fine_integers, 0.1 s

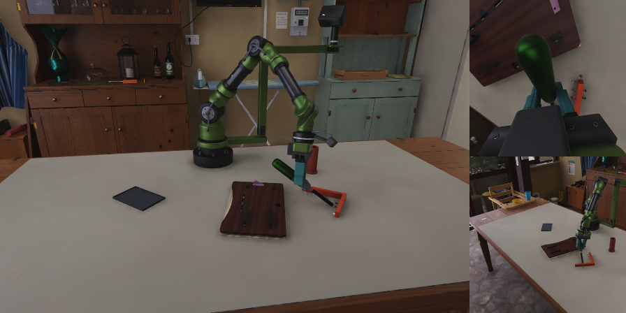R 380 247 71, 19 -9 -98, -85 48 -21, 32. Camera 1257 -93 507, -92 14 -36, 15 99 0
37967,24740,7087,-15201,26006,-2644,3237

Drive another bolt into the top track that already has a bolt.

37976,24775,7079,-15510,25684,-3113,2247
